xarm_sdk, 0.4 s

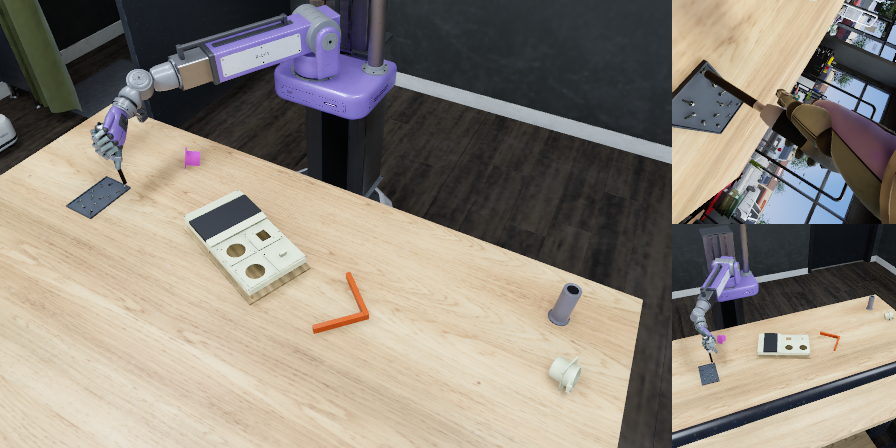R 735 -296 146, 76 -55 -35, 54 83 -13, 0, tips 64 96 79, 21 44 87, 5 36 81, -11 34 77, -28 38 73. Base. Camera 1426 809 1021, -62 -33 -71, -48 88 1
arm.set_servo_cartesian([735.0, -296.0, 145.9, -160.4, 67.9, 165.0])
arm.set_gripper_position(0)
arm.move_thumb(64.2, 96.3, 78.7)
arm.move_index(21.4, 44.1, 86.7)
arm.move_middle(5.3, 35.5, 81.4)
arm.move_ring(-10.9, 33.8, 77.4)
arm.move_little(-27.8, 38.2, 72.7)
base.move(0.0, 0.0, 0.0)

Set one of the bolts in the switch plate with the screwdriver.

arm.set_servo_cartesian([749.3, -325.4, 133.5, -172.8, 55.6, 148.0])
arm.move_thumb(64.2, 95.6, 79.3)
arm.move_index(21.4, 42.9, 83.1)
arm.move_middle(5.3, 35.4, 76.9)
arm.move_ring(-10.9, 33.1, 72.6)
arm.move_little(-27.8, 38.5, 72.2)
base.move(0.0, -0.2, 0.0)
